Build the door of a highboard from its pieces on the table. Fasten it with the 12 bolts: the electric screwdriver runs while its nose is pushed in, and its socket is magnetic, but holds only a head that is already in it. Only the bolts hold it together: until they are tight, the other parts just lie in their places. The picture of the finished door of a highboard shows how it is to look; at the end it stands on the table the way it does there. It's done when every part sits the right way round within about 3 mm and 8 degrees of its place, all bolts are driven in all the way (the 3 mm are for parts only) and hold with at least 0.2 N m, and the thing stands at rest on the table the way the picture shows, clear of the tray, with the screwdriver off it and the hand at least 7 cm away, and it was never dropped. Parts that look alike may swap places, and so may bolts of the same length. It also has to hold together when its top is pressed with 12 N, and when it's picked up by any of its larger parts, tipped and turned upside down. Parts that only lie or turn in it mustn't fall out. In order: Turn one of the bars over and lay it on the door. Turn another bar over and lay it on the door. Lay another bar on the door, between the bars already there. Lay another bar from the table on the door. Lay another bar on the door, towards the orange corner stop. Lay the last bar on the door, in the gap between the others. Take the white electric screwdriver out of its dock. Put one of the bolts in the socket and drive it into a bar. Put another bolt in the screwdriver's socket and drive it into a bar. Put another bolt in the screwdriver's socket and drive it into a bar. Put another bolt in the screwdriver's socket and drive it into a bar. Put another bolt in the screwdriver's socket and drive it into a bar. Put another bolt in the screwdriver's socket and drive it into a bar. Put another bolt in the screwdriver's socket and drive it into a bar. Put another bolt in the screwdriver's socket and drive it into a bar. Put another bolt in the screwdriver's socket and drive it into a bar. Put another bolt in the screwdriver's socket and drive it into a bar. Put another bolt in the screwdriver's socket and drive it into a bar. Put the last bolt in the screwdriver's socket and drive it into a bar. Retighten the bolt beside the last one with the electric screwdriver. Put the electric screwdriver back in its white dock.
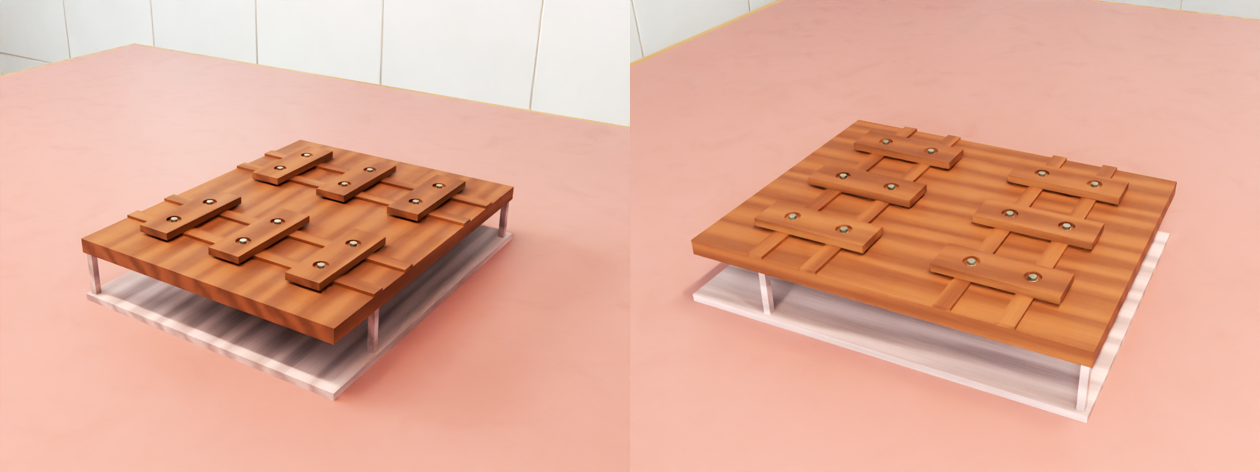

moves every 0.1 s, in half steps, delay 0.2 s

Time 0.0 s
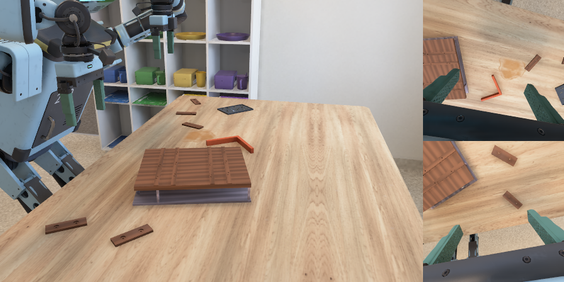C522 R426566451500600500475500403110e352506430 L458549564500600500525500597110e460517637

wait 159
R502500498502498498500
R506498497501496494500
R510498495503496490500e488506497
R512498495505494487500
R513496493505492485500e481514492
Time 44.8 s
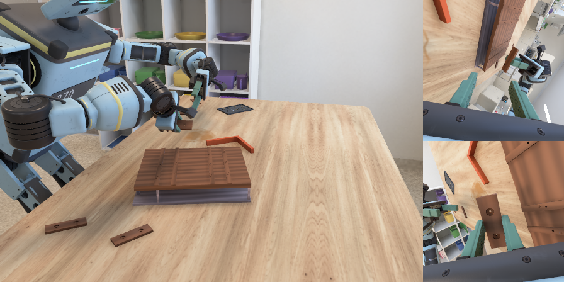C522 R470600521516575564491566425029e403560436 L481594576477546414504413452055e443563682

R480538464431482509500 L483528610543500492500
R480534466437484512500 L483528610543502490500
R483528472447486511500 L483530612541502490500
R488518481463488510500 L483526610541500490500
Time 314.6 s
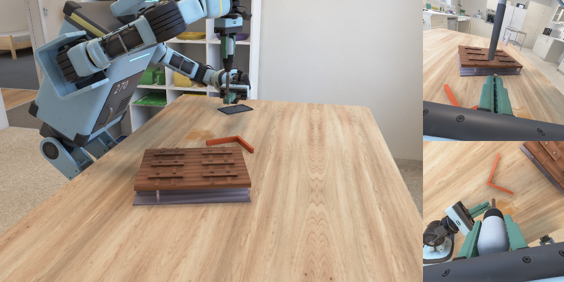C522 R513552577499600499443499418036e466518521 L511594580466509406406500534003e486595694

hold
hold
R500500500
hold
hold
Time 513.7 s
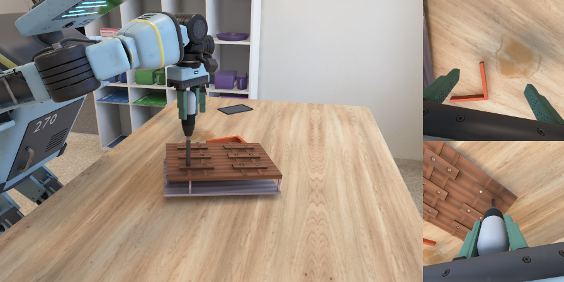C522 R483575475497600497444496418036e430535423 L490597570499600500496500600110e448554634

R498504502
R500506502
R500504502
R500500502
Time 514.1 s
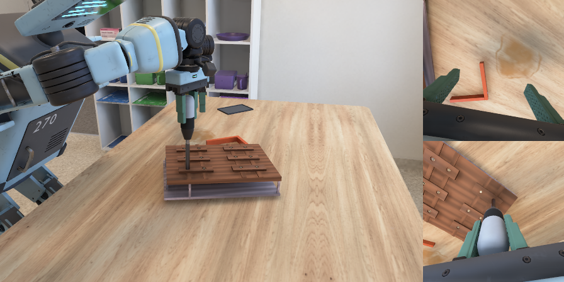C522 R482577474498600498443497418036e429536422 L489596570499600500496500600110e448554634

R500498502
R500500502
R500500502
R500500502
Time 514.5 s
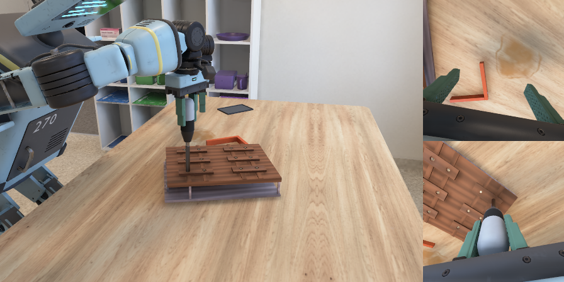C522 R482578474498600499443498418036e429537421 L489596570499600500496500600110e448554634

R500500504
R500500504
hold
hold
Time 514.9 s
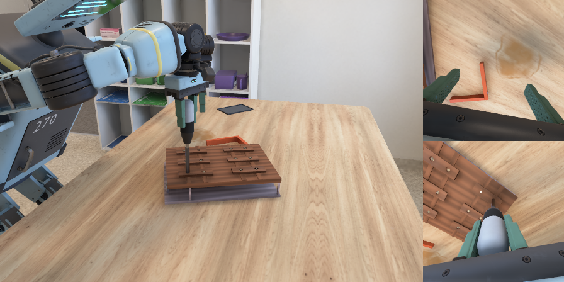C522 R482579474499600499443498418036e429537420 L489596570499600500496500600110e448554634

hold
hold
hold
hold
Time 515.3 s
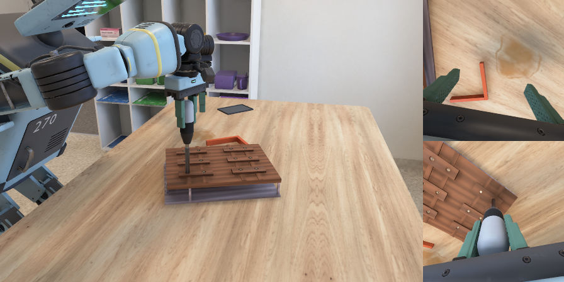C522 R482579474499600499443498418036e429537420 L489596570499600500496500600110e448554634

hold
hold
hold
hold
